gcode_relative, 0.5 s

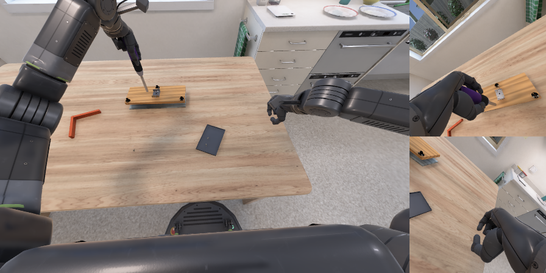R 443 -287 141, -1 1 -100, 100 0 -1, 2, tips 18 34 107, 18 60 108, 7 43 74, -10 40 66, -21 39 60. L 660 223 269, -3 -2 -100, -98 -22 3, 21, tips 15 -29 123, 24 -62 125, 5 -67 124, -10 -43 56, -22 -42 50. Base. Head -3 53. Camera 111 -7 561, 53 -3 -85, -6 -100 0

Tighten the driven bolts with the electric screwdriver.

T1 G91 G1 X-3.2 Y1.2 Z2.0 A-0.1 B-0.1 C0.0 S2.7
T2 G91 G1 X-3.5 Y1.4 Z2.2 A0.0 B-0.1 C0.0 S6.0
T2 M100 (index) 0.4 0.8 -0.9
M100 (base) 22.5 -12.3 0.0
